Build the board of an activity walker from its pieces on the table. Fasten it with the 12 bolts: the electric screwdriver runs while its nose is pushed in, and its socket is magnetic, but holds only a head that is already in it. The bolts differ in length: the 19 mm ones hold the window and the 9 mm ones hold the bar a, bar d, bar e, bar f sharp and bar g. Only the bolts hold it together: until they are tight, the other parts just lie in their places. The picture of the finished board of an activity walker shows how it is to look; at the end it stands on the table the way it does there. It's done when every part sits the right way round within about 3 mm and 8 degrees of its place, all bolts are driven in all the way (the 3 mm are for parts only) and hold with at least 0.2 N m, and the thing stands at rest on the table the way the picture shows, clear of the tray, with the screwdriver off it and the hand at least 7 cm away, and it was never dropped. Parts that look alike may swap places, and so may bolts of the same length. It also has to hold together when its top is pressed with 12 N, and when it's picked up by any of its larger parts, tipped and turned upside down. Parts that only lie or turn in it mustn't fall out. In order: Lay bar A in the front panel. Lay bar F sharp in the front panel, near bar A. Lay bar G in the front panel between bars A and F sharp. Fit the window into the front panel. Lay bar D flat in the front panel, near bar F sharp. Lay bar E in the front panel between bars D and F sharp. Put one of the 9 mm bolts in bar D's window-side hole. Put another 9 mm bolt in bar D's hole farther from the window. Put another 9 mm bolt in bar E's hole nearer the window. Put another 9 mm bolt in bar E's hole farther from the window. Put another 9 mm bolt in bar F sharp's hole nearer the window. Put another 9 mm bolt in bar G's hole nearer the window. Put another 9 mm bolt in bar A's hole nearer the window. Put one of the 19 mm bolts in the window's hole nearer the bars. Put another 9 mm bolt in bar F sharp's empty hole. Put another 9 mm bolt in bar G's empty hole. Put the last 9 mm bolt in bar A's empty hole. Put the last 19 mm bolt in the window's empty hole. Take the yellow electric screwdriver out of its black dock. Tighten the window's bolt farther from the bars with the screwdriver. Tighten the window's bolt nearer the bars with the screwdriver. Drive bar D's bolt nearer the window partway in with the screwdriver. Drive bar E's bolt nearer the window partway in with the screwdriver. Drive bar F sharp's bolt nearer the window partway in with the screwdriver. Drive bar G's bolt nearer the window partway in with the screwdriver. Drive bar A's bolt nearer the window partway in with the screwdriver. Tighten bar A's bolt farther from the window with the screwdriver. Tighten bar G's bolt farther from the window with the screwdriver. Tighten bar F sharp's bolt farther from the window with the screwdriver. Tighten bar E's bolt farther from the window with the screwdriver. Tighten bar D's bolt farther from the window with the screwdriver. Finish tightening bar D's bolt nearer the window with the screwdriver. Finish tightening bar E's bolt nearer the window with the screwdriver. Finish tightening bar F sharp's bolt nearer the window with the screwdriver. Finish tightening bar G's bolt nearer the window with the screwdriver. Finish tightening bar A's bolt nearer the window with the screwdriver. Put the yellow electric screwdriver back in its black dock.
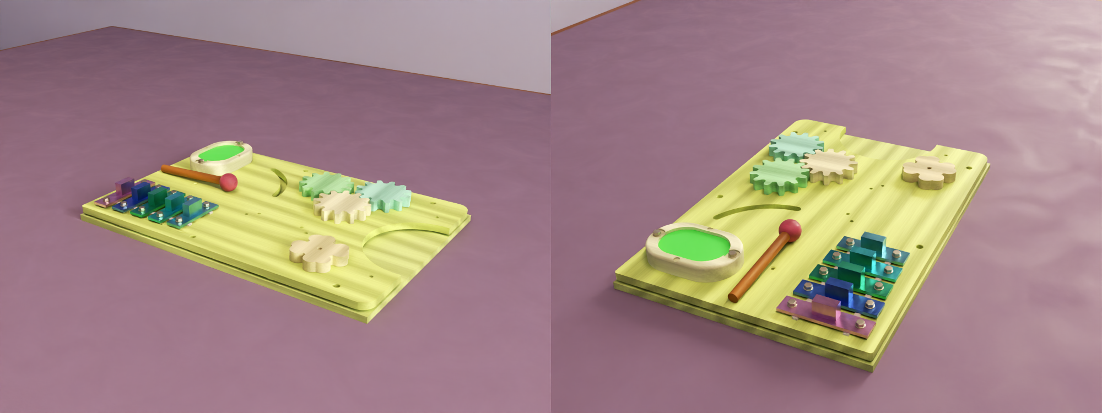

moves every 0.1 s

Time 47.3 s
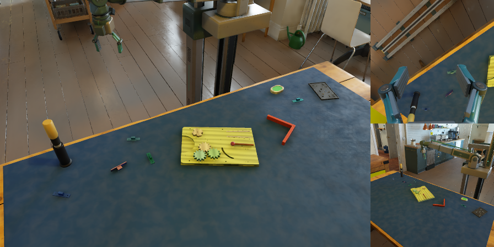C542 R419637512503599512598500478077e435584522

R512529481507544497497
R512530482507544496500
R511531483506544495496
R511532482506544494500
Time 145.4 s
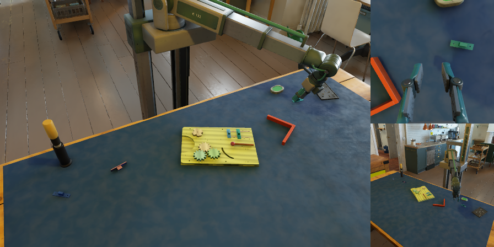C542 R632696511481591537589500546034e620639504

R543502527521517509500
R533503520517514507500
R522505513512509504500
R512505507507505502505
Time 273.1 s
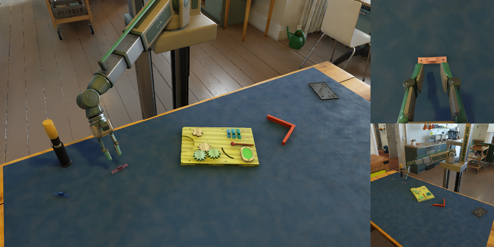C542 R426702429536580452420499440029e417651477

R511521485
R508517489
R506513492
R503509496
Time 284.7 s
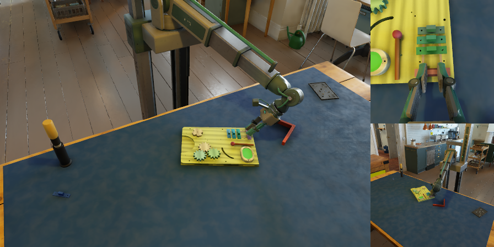C542 R566707466440580503504499600017e584655482

R500501500500500500508
hold
hold
hold
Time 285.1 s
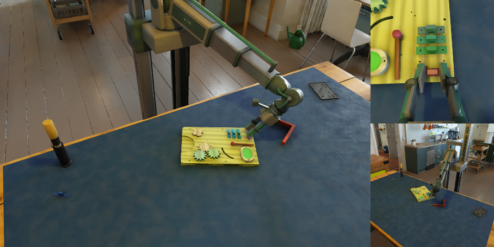C542 R566707466440580503503499600026e584655482

hold
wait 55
R500499500
R500496500
R500492500
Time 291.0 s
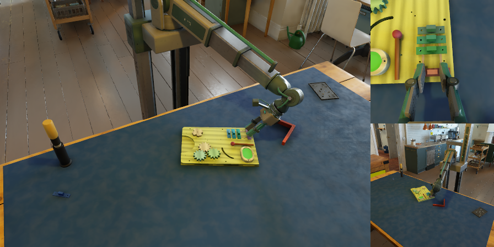C542 R566707466440580503504499600025e584655482

R500486500
R500481500
R500476500
R500477500
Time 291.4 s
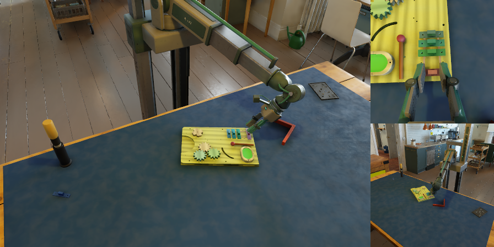C542 R566701466440580503504499600025e584650482

R500481500499500500500
R500486501
hold
hold
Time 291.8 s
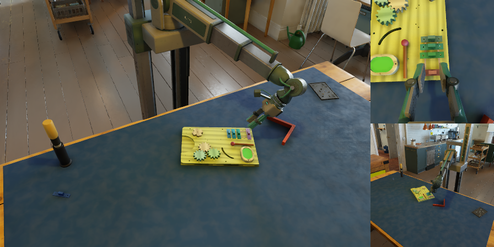C542 R566696466440580502504500600025e584645483

hold
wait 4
B500498500
B500493500
B500486500
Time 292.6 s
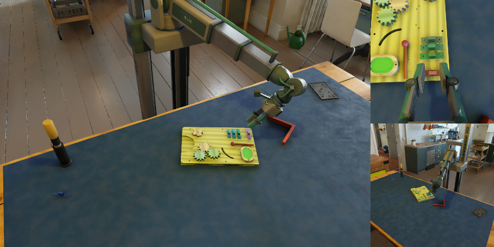C542 R566696466440580502504500600025e583645482

B500480500
B500473500
B500467500
B500460500
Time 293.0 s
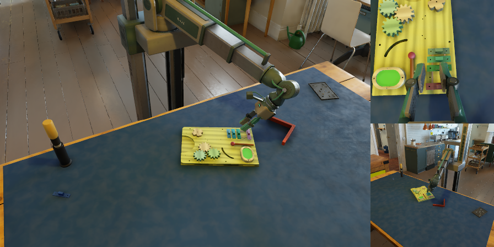C542 R556696461440580502504500600025e574645478

B501455500
B501450500
R500500499 B500445500
B500440500
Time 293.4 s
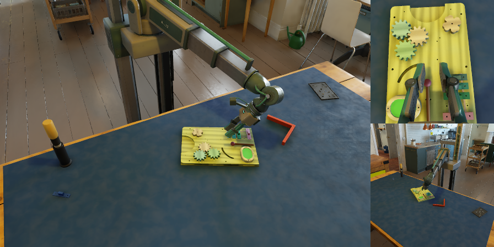C542 R538696452440580502504500600025e556645469

B500436500
B500433500
B500430500
B500427500
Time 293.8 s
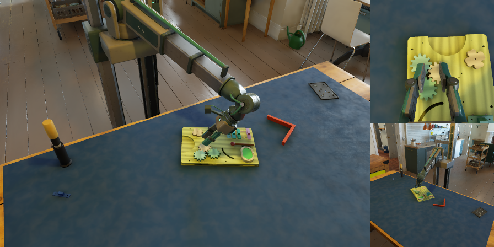C542 R513696440440580502504500600025e531645457

B500425500
B501424501
B501423501
B500422500
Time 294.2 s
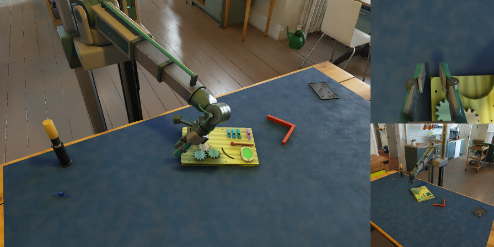C542 R486696426440580502503500600025e503645443

B499422500
B500424500
B501426500
B500427500
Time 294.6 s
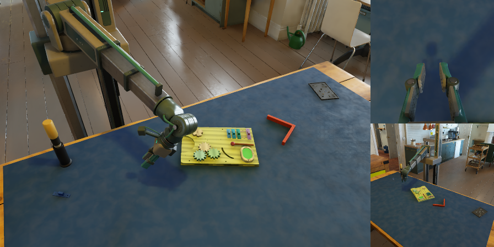C542 R457696412440580502503500600025e475645429

B500429500
B500433500
B500437500
B500441500
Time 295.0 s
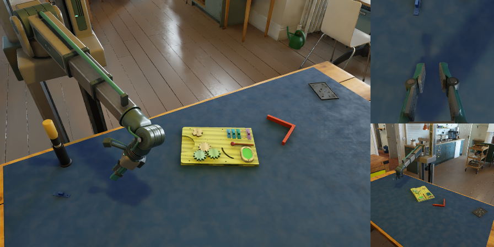C542 R432696400440580502503500600025e450645417

B500445500
B500450500
B500456500
B500462500
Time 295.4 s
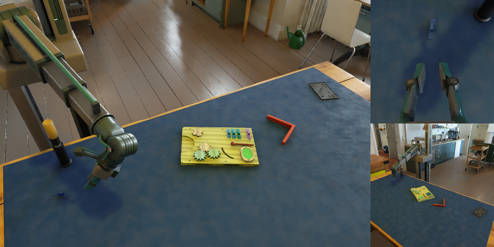C542 R413696390440580502503500600025e431645407

B500468500
B500473500
B500480500
B500487500
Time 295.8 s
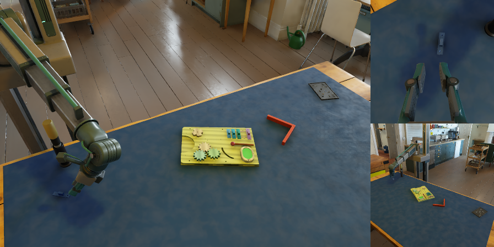C542 R402696385440580502503500600025e420645402

B500494500
hold
hold
hold
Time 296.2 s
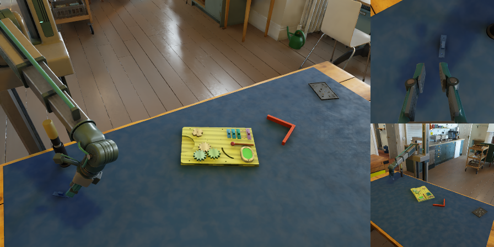C542 R401696385440580502503500600025e419645402

hold
hold
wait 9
R500500500500501499500
R499500500500503497500
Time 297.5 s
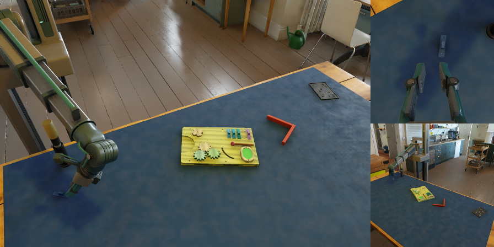C542 R401696385440580502504500600025e419645402

R497500499500507494500
R495501498499512489500
R493501497497518484500
R492501497495523479500
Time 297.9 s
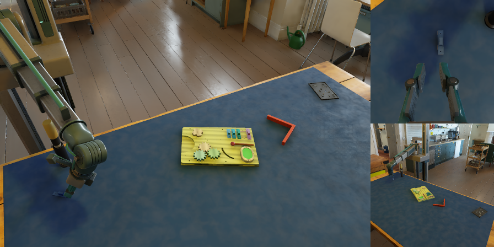C542 R400696384452587509519500598025e413642399

R490500496494528477500
R488500496492531477500
R487499495492534481500
R485498495492537487500
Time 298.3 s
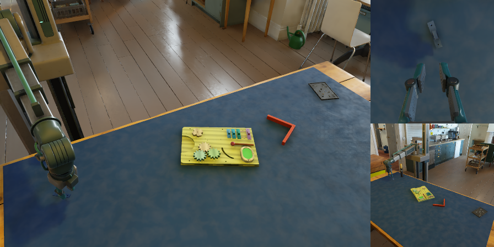C542 R396696383480597513553500585025e395637396

R484498494494539492500
R483498494497540497500
R483498495501540500505
R484499496506540503500
